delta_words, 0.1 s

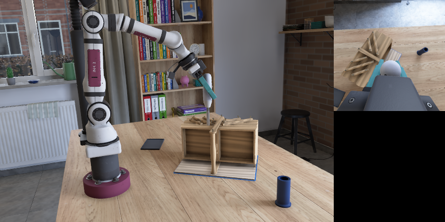R 156 210 1088, 54 84 6, 10 1 -100, 34. Camera 523, -1 23 97, 100 6 0

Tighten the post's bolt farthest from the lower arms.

R right 8 down 1 near 24 tipnear 1 close 33
